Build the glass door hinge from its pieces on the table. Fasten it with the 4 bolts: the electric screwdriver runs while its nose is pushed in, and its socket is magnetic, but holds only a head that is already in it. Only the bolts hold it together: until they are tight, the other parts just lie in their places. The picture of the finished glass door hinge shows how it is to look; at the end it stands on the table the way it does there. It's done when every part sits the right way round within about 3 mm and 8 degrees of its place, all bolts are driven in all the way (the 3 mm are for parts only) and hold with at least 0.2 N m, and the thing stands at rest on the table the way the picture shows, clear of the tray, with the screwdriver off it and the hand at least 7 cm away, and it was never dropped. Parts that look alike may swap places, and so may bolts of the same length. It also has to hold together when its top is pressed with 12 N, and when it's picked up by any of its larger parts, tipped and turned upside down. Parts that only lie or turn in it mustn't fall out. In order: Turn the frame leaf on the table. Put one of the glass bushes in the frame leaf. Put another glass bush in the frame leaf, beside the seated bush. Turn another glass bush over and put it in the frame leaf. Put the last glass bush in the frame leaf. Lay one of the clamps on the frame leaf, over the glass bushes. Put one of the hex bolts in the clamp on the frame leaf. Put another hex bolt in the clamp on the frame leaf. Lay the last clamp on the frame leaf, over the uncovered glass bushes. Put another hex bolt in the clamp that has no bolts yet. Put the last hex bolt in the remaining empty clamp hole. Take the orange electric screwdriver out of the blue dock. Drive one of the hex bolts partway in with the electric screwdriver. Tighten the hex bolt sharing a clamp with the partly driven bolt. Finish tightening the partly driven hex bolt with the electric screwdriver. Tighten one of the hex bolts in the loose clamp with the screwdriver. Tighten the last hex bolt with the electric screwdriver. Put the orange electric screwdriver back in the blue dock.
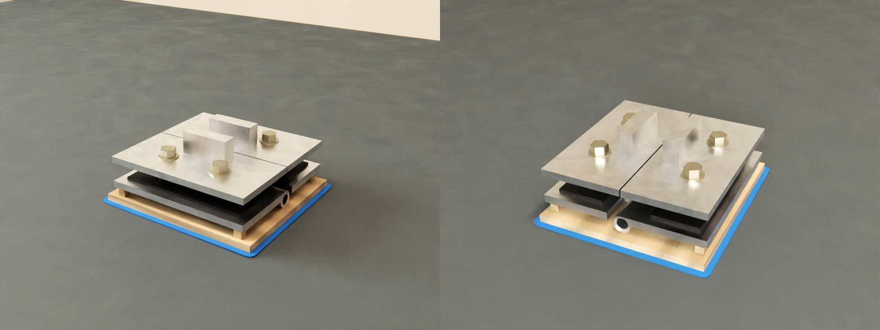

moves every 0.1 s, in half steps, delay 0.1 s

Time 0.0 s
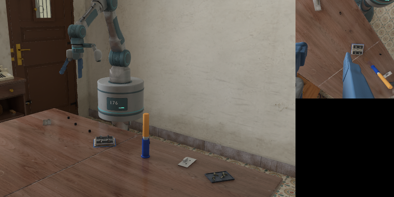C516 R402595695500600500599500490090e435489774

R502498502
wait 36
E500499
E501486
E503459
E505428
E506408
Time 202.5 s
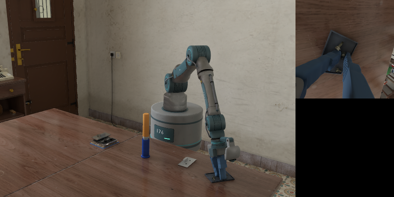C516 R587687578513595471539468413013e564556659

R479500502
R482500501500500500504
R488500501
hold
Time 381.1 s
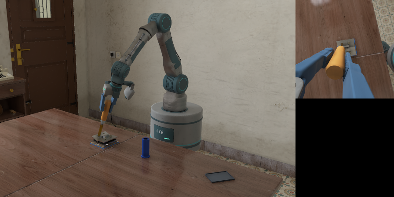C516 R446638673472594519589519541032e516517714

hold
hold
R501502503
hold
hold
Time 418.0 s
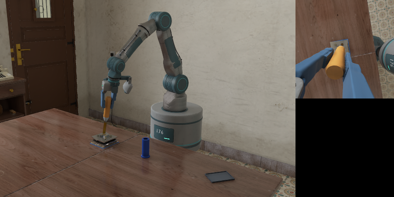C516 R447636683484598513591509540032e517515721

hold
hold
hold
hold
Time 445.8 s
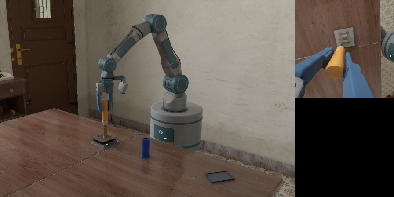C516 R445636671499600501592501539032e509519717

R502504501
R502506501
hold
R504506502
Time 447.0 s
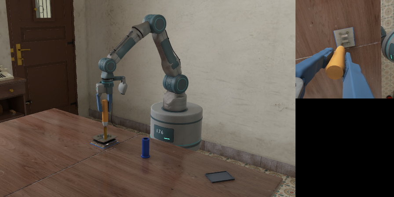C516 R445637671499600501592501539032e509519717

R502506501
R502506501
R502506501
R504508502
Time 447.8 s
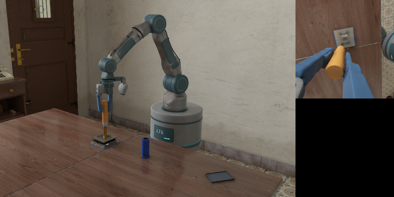C516 R445638671499600501592501539032e509519717

hold
R504508502
hold
hold
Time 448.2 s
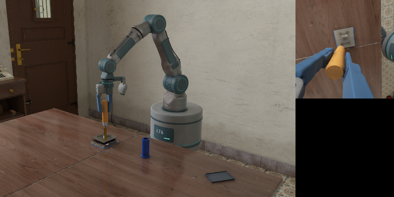C516 R445638671499600501592501539032e509519717

hold
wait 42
R504506502
R504496502
R506482502
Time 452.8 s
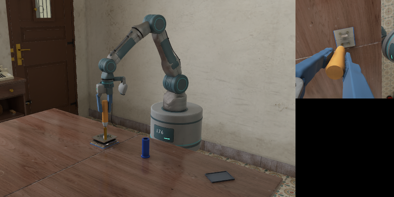C516 R445638671499600501592501539032e509519717

R509470504
R515460511
R529468530
R536488542
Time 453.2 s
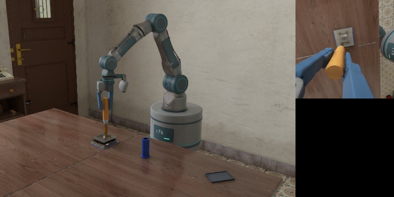C516 R447633672499600501592501539032e512517719

R529502534
R513506514
hold
R502498501
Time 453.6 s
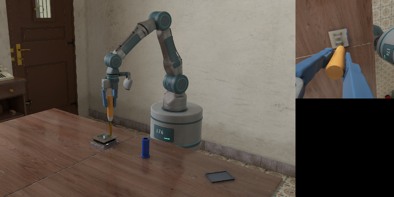C516 R452633678499600501592501539032e516515723

hold
hold
hold
hold
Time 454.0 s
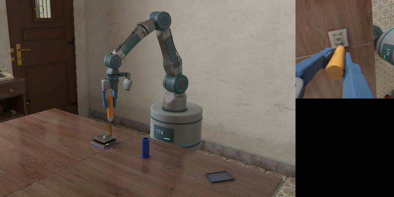C516 R452633678499600501592501539032e517515723

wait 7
R502498501
hold
R504500502
hold
R503498499
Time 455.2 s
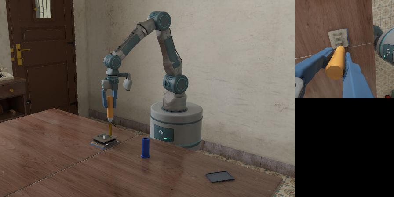C516 R452634678499600501592500539032e516515723

R502498501
hold
R503500503
hold
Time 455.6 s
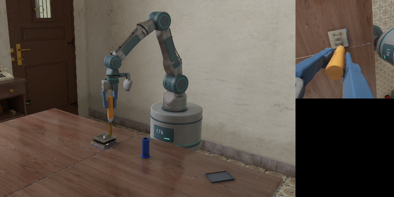C516 R452634678499600501592501539032e516515723

R503498503
hold
R503498503
R503498503
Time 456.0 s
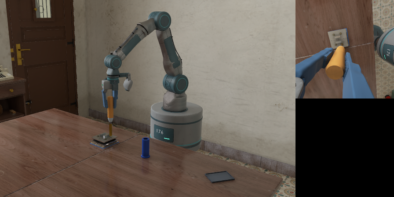C516 R452634679499600500592501539032e516515723

R503498503
hold
hold
hold
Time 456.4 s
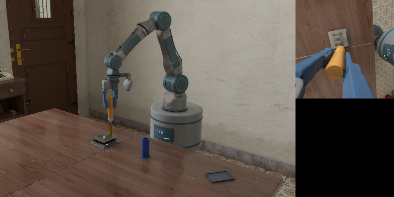C516 R452634679499600500592501539032e517515723

hold
hold
hold
hold
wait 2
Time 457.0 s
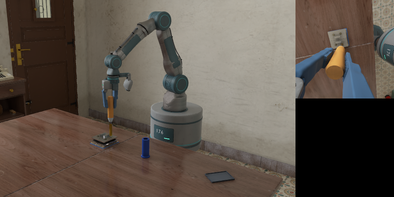C516 R452634679499600500592501539032e517515723

hold
hold
hold
R503500503
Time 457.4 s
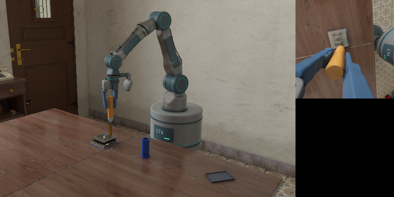C516 R452634679499600500592501539032e517515723

R503504503
hold
R502504501
R502506501
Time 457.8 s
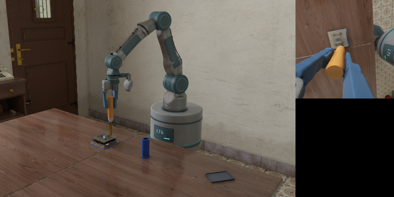C516 R452635679499600500592501539032e516515723

hold
R503504503
R503504503
R502506505
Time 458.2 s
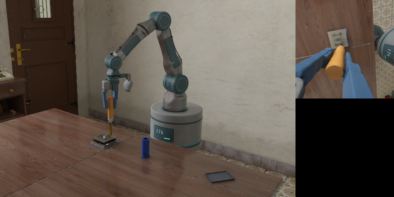C516 R452635679498600500592501539032e516515723

hold
R502506505
hold
R502506505
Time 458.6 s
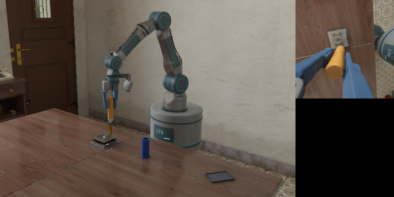C516 R452635679499600499592502539032e516515723

hold
R502508505
hold
hold
R503506503
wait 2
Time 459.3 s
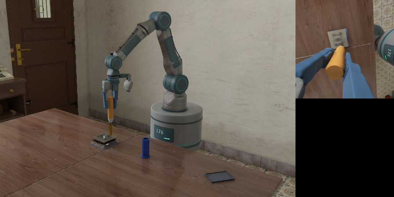C516 R452635679498600499592502539032e516515723

R502508505
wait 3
R503506503
hold
hold
R502508505
hold
hold
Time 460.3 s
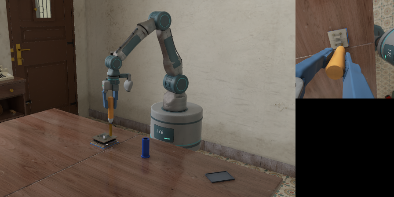C516 R452635680498600499592502539032e516515724

hold
R503506503
hold
hold
R502508505
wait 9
R503502503
R501496503
R501488503
R501484503
